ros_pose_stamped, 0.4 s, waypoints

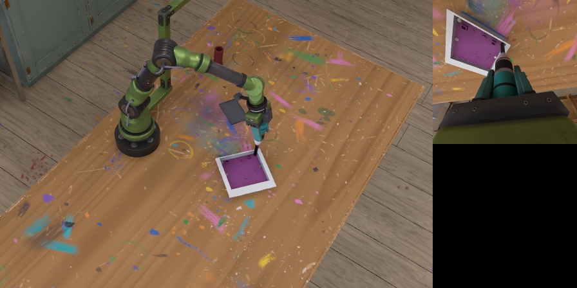R 415 188 169, 26 1 -97, -4 100 0, 40. Camera 841 -889 1657, -29 51 -81, 83 56 6
pose: {position: {x: 0.4146, y: 0.1876, z: 0.1688}, orientation: {x: -0.017, y: 0.991, z: 0.004, w: 0.130}}
gripper: {position: 0.0404}

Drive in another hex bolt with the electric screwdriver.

pose: {position: {x: 0.4141, y: 0.1877, z: 0.1678}, orientation: {x: -0.017, y: 0.992, z: 0.004, w: 0.125}}
gripper: {position: 0.0312}
